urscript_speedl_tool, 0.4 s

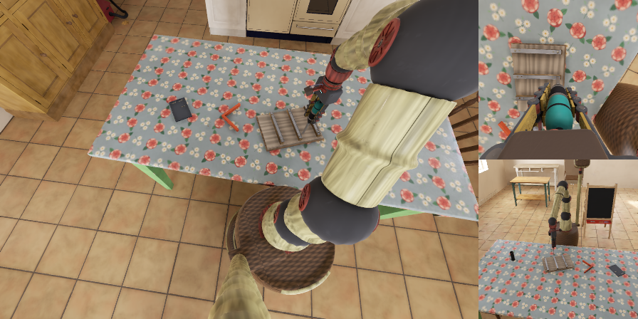R 317 658 497, 0 100 -1, 29 -1 -96, 34. Base. Camera 1623, 0 91 40, 100 0 0

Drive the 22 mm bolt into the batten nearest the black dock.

speedl(in_tool([0.024, 0.001, 0.002, 0.02, 0.00, 0.02]), a=5)
rq_move(255)
set_base([0.000, 0.000, 0.000])
